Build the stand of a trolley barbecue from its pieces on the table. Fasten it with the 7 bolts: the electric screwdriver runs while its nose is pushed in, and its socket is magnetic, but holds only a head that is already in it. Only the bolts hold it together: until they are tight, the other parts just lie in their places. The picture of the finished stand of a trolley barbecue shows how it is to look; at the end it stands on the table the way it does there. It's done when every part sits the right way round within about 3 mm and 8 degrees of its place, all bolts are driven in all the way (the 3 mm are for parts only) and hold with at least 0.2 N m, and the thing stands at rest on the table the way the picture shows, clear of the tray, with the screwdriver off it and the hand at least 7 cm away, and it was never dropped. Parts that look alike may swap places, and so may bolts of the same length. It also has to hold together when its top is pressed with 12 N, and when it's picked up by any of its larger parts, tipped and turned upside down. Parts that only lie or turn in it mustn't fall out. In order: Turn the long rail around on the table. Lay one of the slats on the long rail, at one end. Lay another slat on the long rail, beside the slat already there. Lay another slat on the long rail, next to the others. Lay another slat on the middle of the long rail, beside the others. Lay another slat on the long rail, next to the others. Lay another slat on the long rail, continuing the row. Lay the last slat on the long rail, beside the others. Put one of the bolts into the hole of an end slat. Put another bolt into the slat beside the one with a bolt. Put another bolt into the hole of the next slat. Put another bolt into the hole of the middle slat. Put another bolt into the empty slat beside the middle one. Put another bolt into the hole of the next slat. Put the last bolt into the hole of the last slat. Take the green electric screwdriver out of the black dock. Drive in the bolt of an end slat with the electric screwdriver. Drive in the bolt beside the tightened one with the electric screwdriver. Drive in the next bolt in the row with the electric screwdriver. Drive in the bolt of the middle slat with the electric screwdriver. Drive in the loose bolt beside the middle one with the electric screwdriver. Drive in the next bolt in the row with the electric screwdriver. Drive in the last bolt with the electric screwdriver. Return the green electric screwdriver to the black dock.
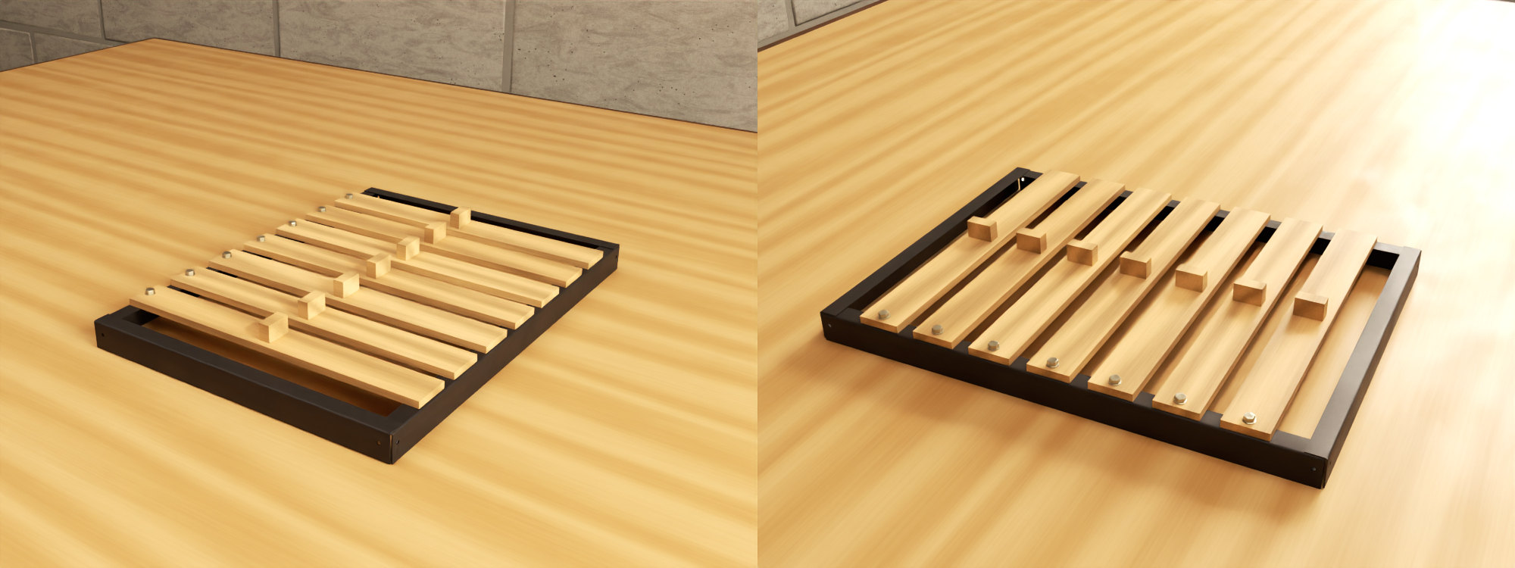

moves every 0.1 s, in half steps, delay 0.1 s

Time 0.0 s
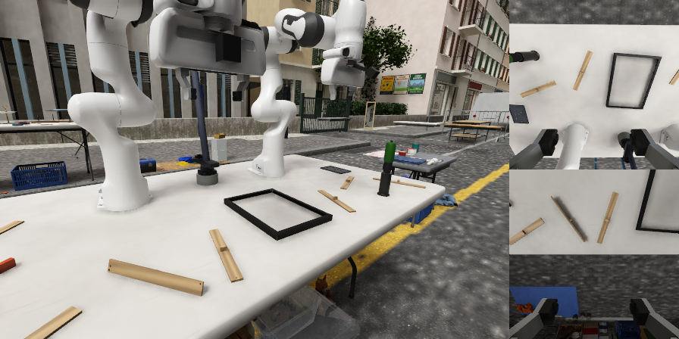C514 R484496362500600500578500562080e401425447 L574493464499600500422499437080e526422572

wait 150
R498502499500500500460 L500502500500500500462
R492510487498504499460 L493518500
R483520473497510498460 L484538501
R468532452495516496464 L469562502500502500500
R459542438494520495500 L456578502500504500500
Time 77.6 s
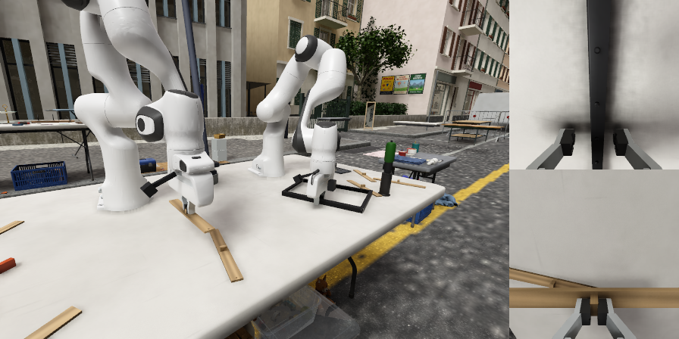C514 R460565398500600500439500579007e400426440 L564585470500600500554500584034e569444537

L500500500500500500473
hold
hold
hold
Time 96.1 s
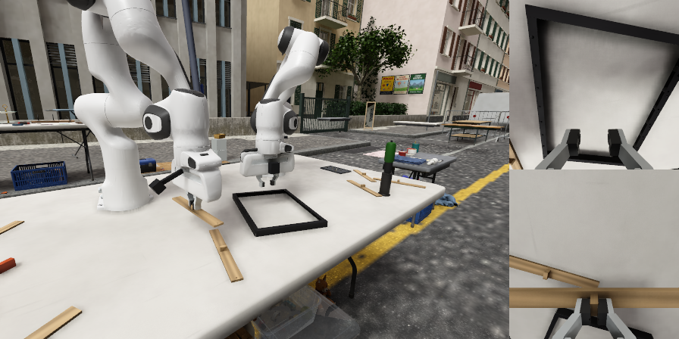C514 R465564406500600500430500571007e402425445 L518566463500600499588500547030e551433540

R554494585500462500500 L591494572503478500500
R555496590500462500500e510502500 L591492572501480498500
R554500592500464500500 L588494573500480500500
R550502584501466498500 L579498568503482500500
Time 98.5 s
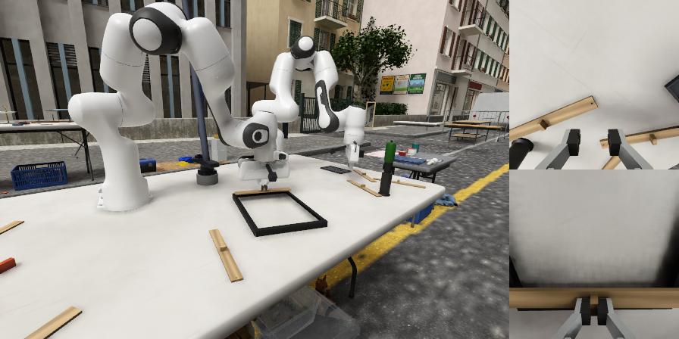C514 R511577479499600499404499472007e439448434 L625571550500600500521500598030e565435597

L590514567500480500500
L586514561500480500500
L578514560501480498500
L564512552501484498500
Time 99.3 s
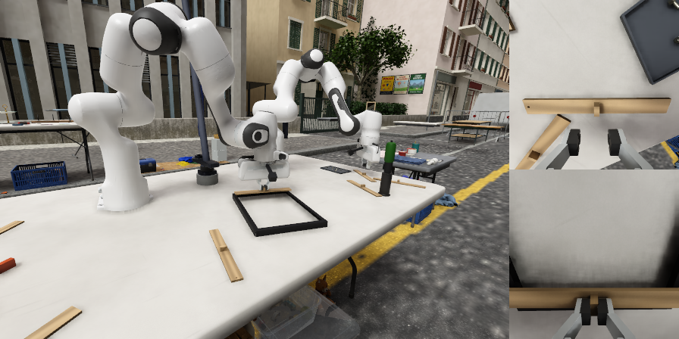C514 R511577479499600499404499472007e439448434 L652575571499600500499500600030e575446607

hold
hold
hold
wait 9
R500504497
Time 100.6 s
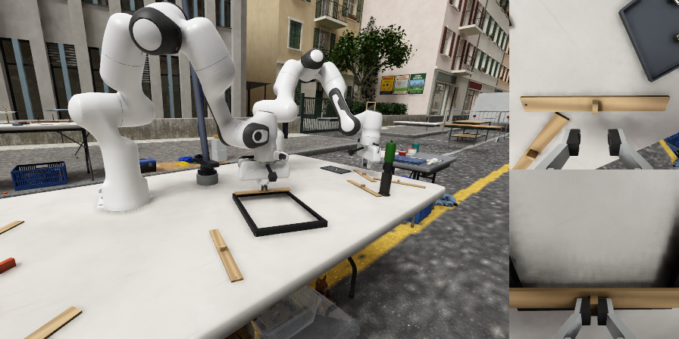C514 R511577479499600499404499472007e439448434 L652575571500600500499500600030e575446607

R499510494501498498500
R499510494
R500508497
R502506501
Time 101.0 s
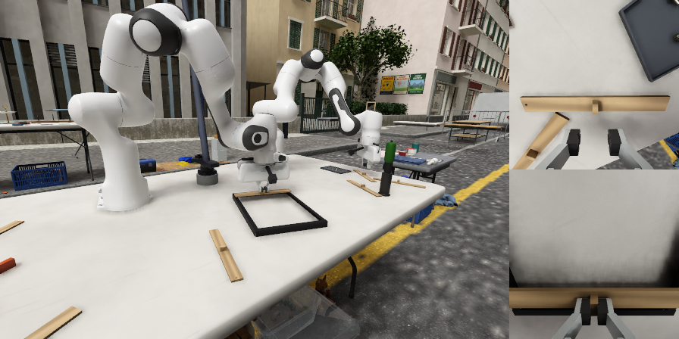C514 R511579478500600500404500471007e439449433 L652575571500600500499500600030e575446607

R500508500
R500506500
R498506499
hold
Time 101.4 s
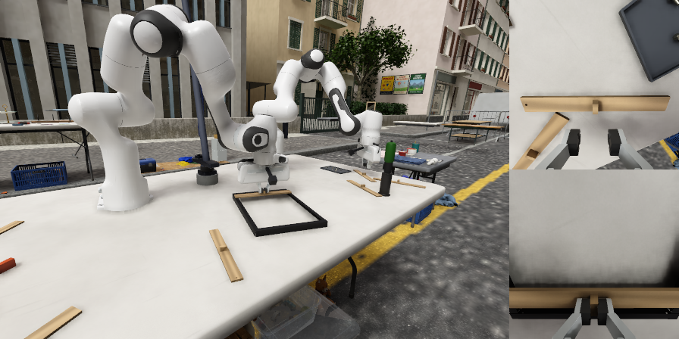C514 R511580478500600500404500472007e440450433 L652575571500600500499500600030e575446607

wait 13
R498504499
R497500500
R497500500500500503500
hold
hold
hold
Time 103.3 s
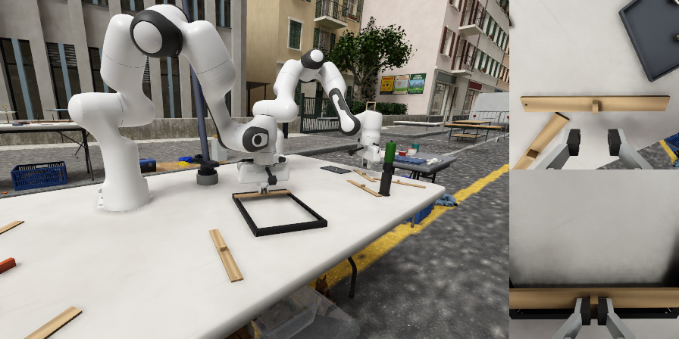C514 R511580478499600500404500471007e440450433 L652575571500600500499500600030e575446607

R500502500
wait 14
R499498502
R499498502500498503500
hold
hold
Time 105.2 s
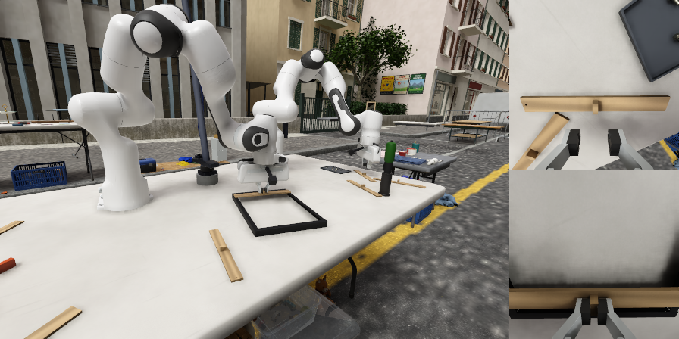C514 R511580479498600500404498471007e440450433 L652575571500600500499500600030e575446607

R500502500
R501502498
hold
hold
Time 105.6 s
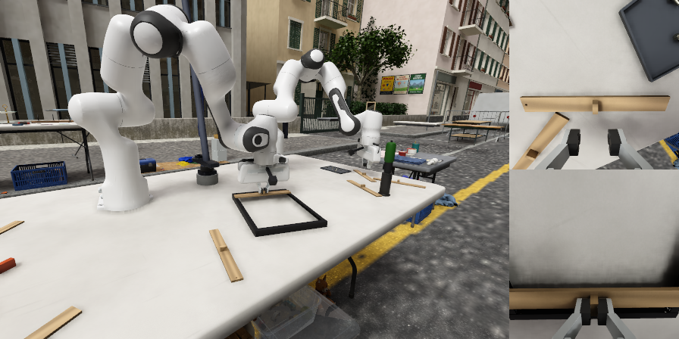C514 R511580479498600500404498471007e440450433 L652575571500600500499500600030e575446607

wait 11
R500498500
R500494500
R500492500
hold
R498500499
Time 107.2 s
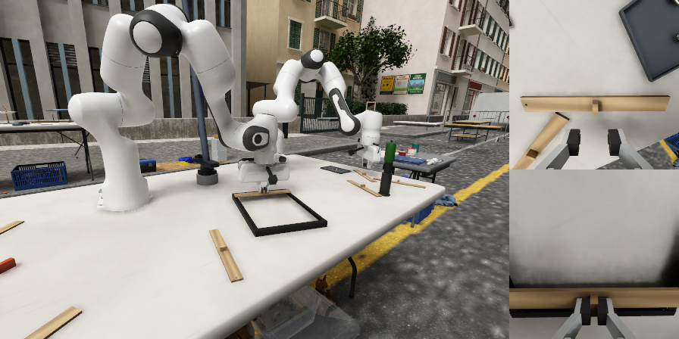C514 R511579479498600500404498471007e440450433 L652575571500600500499500600030e575446607

R497504500
R497506500
R500508500
hold
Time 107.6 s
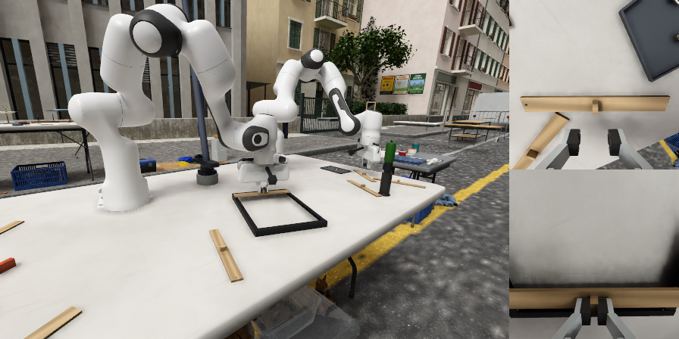C514 R511580479498600500404499471007e440450433 L652575571500600500499500600030e575446607

R500504500
hold
hold
hold
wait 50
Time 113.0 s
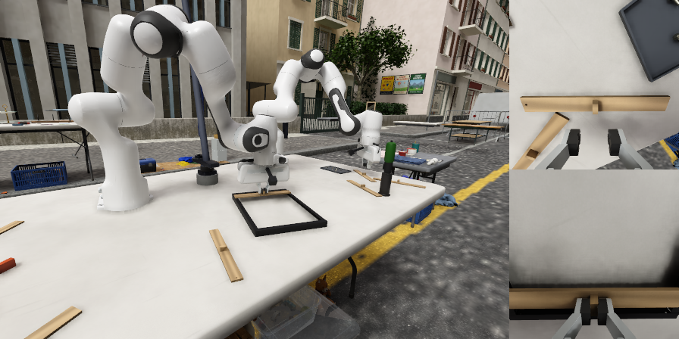C514 R511580479498600500404499471007e440450433 L652575571500600500499500600030e575446607

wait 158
L500504500
L497514500
L493526502
L492538504
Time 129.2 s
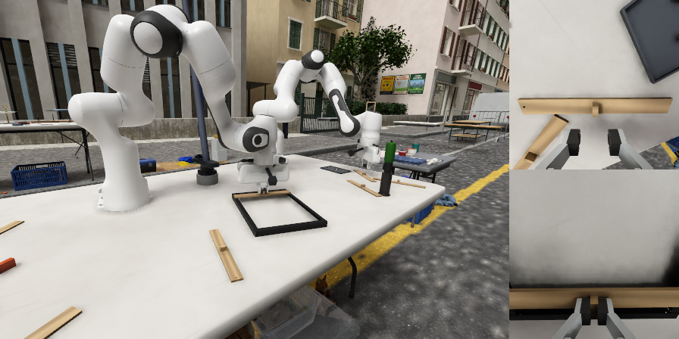C514 R511580479498600500404499471007e440450433 L652578571500600501499499600030e576447607

L493542502
L494536501
L499522502
L499510502
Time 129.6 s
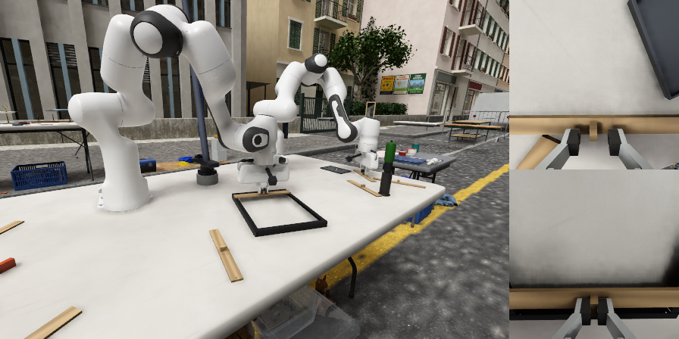C514 R511580479498600500404499471007e440450433 L651585572500600500499500600030e580451608

hold
hold
L500498500500500500470
hold
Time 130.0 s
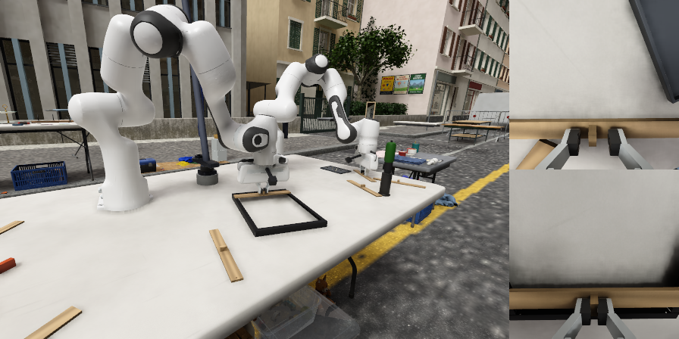C514 R511580479498600500404499471007e440450433 L651585572500600501499499600028e580451608

hold
hold
hold
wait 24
R500500500502500501515
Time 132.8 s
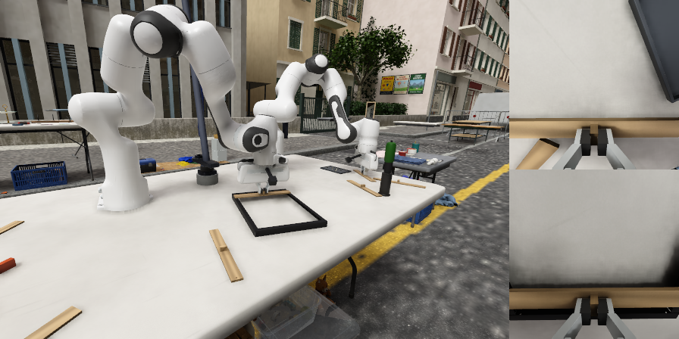C514 R511580479498600500404499471007e440450433 L651585572500600500499500600007e580451608

hold
R500500500500500500500
hold
hold
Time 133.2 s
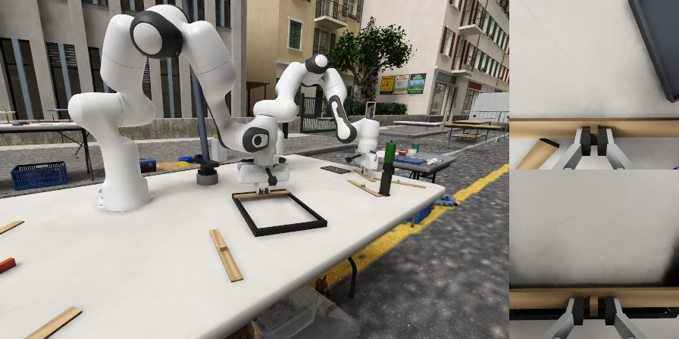C514 R511580479498600501404499471022e440450433 L651585572500600500499500600007e580451608

R500484500 L501486498
R500464500 L500466497
R498444486500508500500 L493438492500496500500
R492436467500518500508 L482420487500492500500
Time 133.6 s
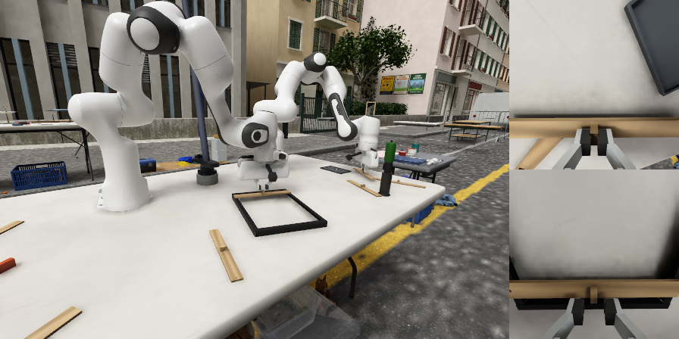C514 R510574478498600501404499472022e436446433 L650578571500600500498500600007e576447606

R484448438500530500500 L458428469500484500500e442440467
R473472415500540500500 L431454449499474502500
R468488399500546500500 L416480435499468502500
R468488395500548500500 L417488434500468500500
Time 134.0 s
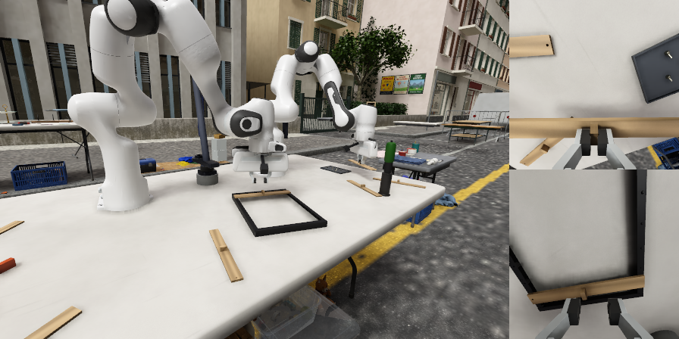C514 R506566462500600501400500499030e424437434 L638567562500600500481500598007e564435597

R470488396499548502500 L414494434499466502500
R472492397499546502500 L411494432499466502500
R473498405499544502500 L415494437502468501500
R474502414500540500500 L424494441502472501500
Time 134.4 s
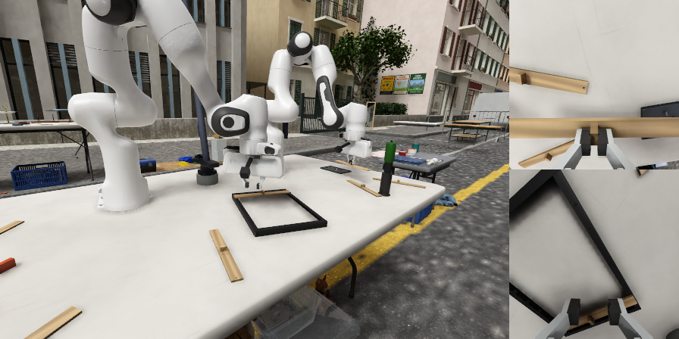C514 R499565441499600501405499532030e416433434 L620566549500600501457500590007e555427582

R476504428500534500500 L435496450499476502500e456482438
R483506443500526500500 L450500463499482502500
R486504458499520502500 L460500473499486502500
R489504462497518500500 L465498477499488502500
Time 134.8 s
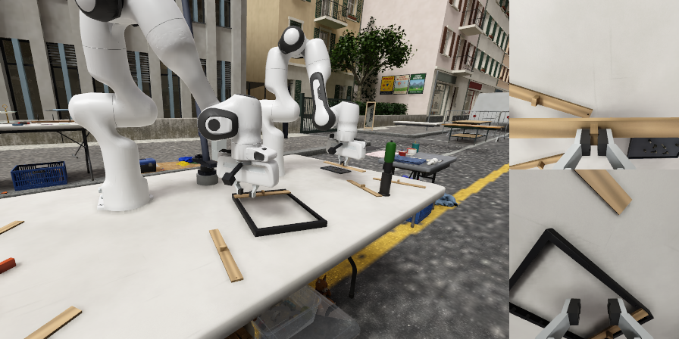C514 R495566428500600501414499551030e414433432 L608566541500600501444499583007e548425574

R489504462497518500500 L465498477500488500500
R487506461500518500500 L463498475500488500500
R480508440500528500500 L446496462498480499500
R471514414500540500500 L423496446497472500500e493500532
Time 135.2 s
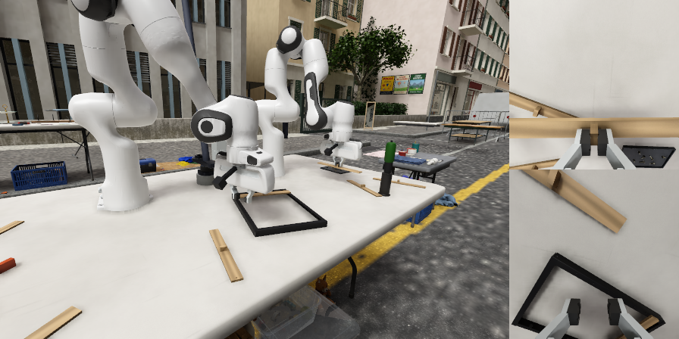C514 R492567419500600501423499564030e412433430 L599565535500600501435499576007e546424578

R469520400500546500500 L410500436500468500500e498502523
R472526400498546499500 L409502435499466502500
R474526407497544500500 L410502433499466502500
R476522415499540502500 L411502432499468502500
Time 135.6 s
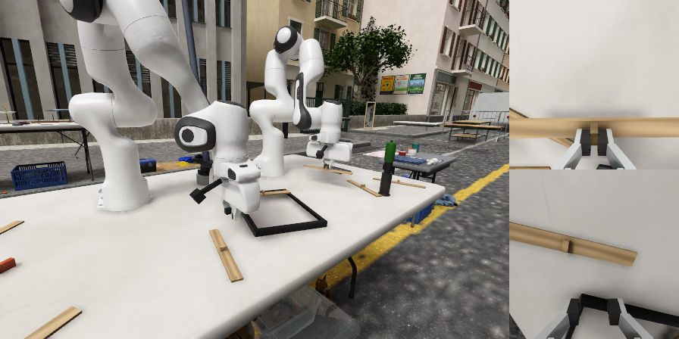C514 R486571400500600501446500584030e411435425 L583566523500600501419500559007e545424580

R480516436500528500500 L412502427499468502500
R486512458498518499500 L413502426499466502500
R494506481498510499500 L413500429499466502500e478496452
L411496435499468502500
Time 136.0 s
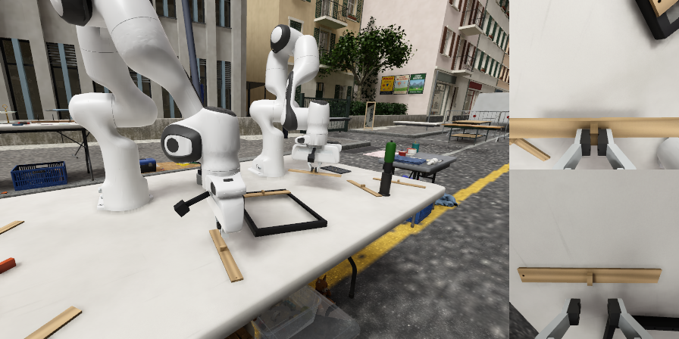C514 R482574388500600501463500593030e411439419 L563566507500600502406500534007e542423569

L409496435499468502500
L408498432499468502500
L409502431499466502500
L410506433499466502500
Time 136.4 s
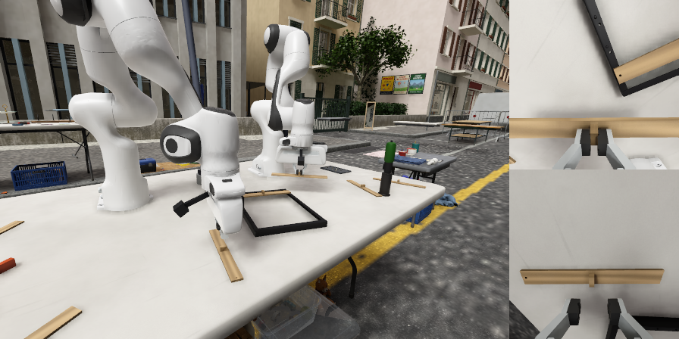C514 R482574388500600500464500593030e411439419 L544566493500600502400500509007e535424560

L413508433500468500500
L412508430498468499500
L412508430498466499500
L413510436497468500500
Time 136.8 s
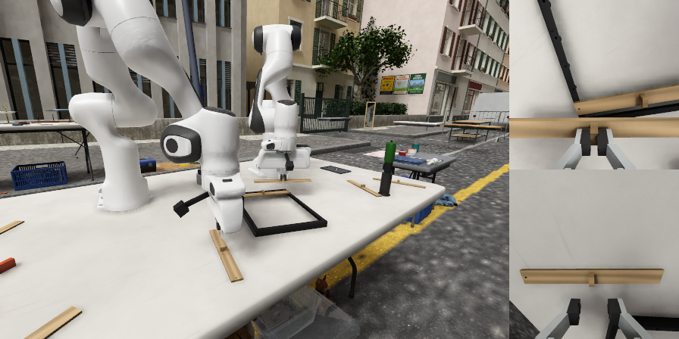C514 R482574388500600500463500593030e411439419 L526568479500600501401501483007e521426548

L431524449499476502500e422530455
L453544463500484500500
L478548479500490500500e433538453
L494540491
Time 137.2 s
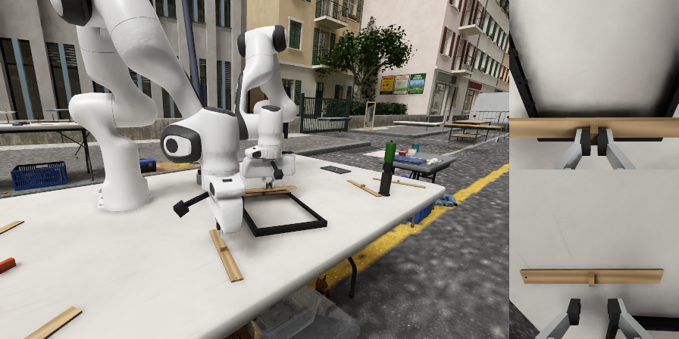C514 R482574388500600500463500593030e411439420 L515575471500600502405500470007e505433538

L501522498e476518482
R501500498 L502510501
hold
R500500500
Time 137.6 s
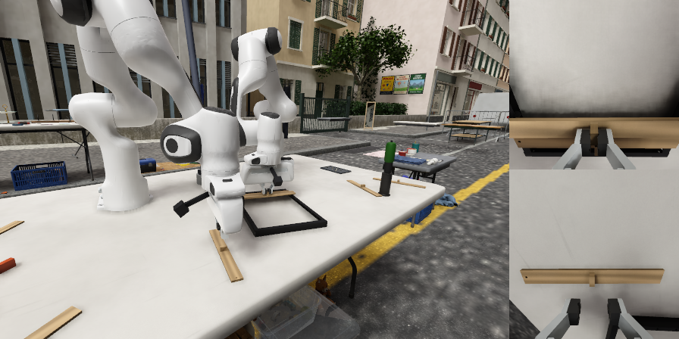C514 R482574388500600500463500593030e411439419 L515578471500600501405500469007e502436536

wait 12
L500500497
L498500493500502500500
L494502491500502503500e490506497
L496504495
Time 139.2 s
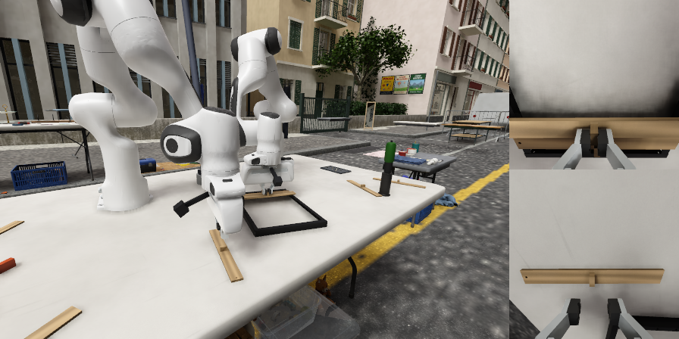C514 R483574388500600500463500593030e411439419 L514578470499600501405499470007e501436536

L498508499500500500500
L500508500e484508495
L500508500
L500506500e484508498
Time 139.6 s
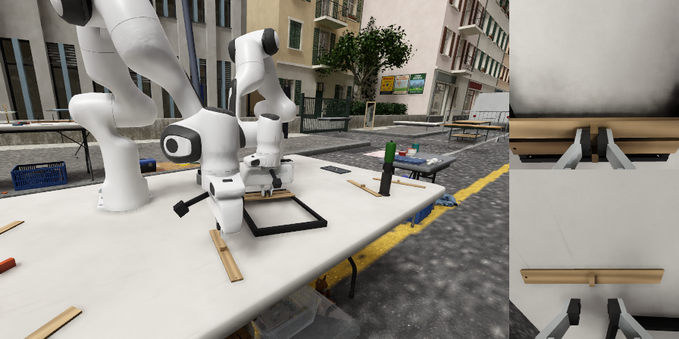C514 R483574388500600500463500593030e411439419 L514580470499600501404499470007e499438535

L500506500
hold
hold
hold
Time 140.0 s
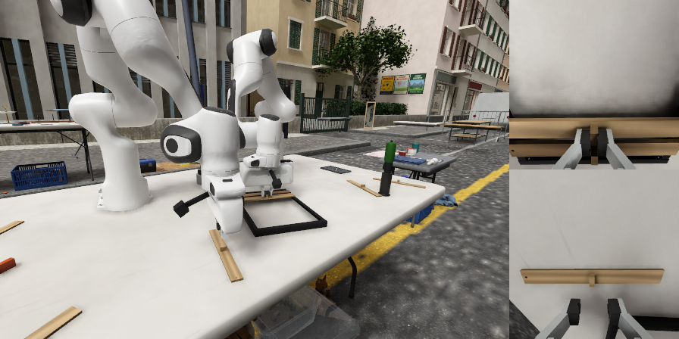C514 R482574388500600500463500593030e411439419 L514580470499600501404499470007e497438535

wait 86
R500502500
R501514498
R501528498
R501540498e513526472
R501544498
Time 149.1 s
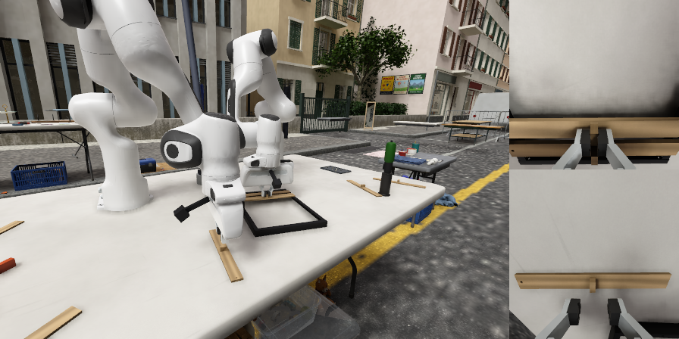C514 R483579388500600500463500593030e413442416 L514580470499600501404499470007e497438535

R501538498
R501526498
R503512500
R501504498
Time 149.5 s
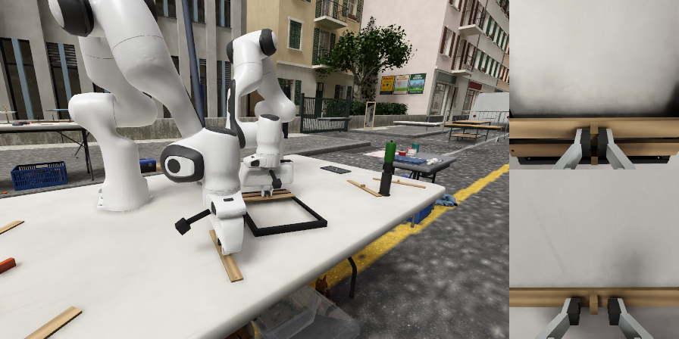C514 R483585387500600500464500593030e416446413 L514580470499600501404499470007e497438535

hold
R500500500499498502470
hold
R500500500500500500500
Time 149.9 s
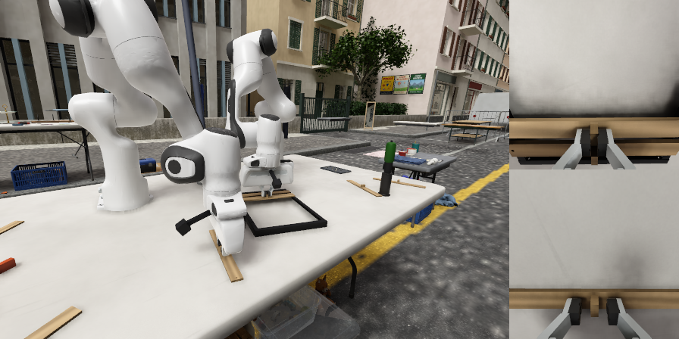C514 R483585387500600500463500593013e416446413 L514580470499600501404499470007e497438535

hold
hold
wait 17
L500504500500500500515
hold
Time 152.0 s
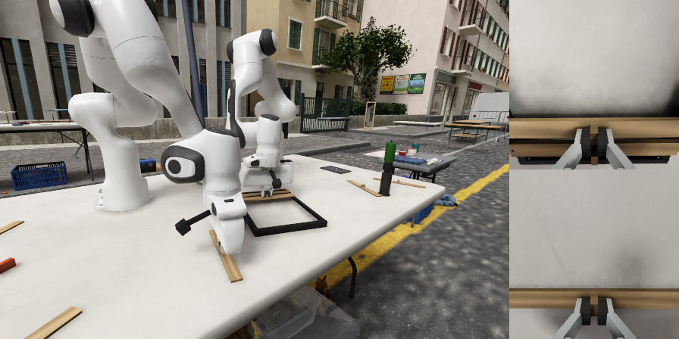C514 R483585387500600500463500593007e416446413 L514580470499600501404499470007e497438535

hold
hold
R500494500 L502492501
R500476500 L502474501
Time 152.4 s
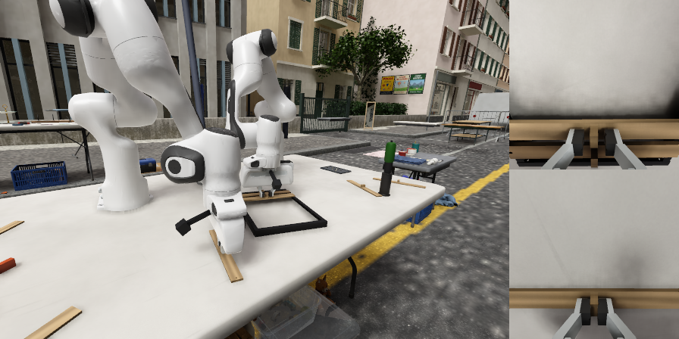C514 R483585387500600500463500593007e416446413 L514580470499600501404499470022e497438535

R503452502500498500500 L508456509500498500500
R504428508500496500500 L528442523500488500500
R511420523500486500500 L552446544500478500508
R523430547500470500500 L569466561500470500500
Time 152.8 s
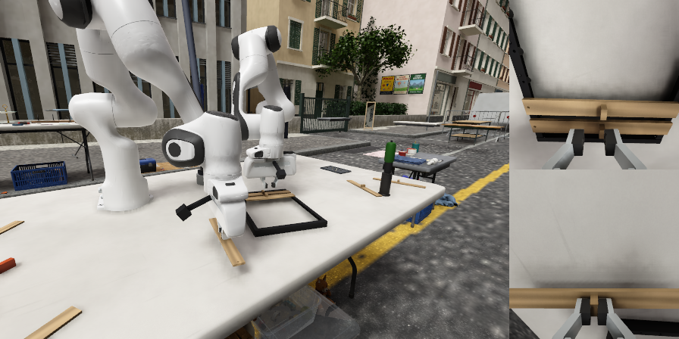C514 R484572389500600500459501591007e410438420 L520570474499600500407499463023e506430545

R530452564502462501500 L571486565502468501500
R528474560502466501500 L557496554503474500500e564480528
R520490547500474500500 L543498539501480498500
R519496541500476500500 L538500533501484498500e576490521
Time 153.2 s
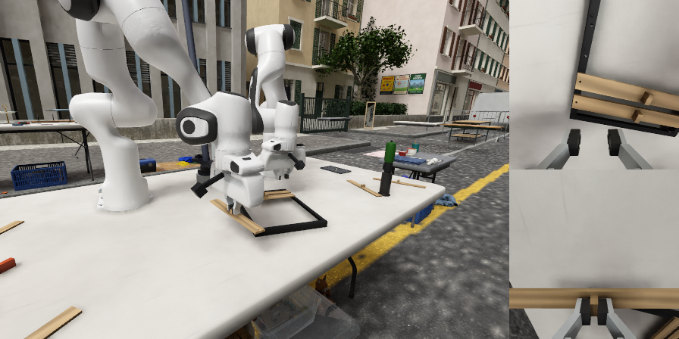C514 R490565401500600500438500578007e410434427 L532567485499600501416500446030e520425551

R521494543500476500500 L536500532500484500500
R524494552500472500500 L546496539500480500500e606496541
R526494566500466500500 L560492547500476500500
R530496577500460500500 L571490552500474500500
